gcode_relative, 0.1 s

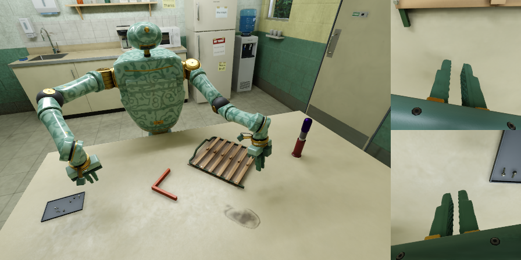R 542 -314 85, -26 -1 -97, 35 -93 -8, 9. L 680 399 90, 17 9 -98, -45 90 1, 15. Base. Camera 1193 -9 692, -81 19 -55, 25 97 -3

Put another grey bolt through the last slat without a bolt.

T1 G91 G1 X0.0 Y0.0 Z0.0 A0.0 B0.0 C0.0 S9.6
T2 G91 G1 X-0.2 Y-3.1 Z-0.4
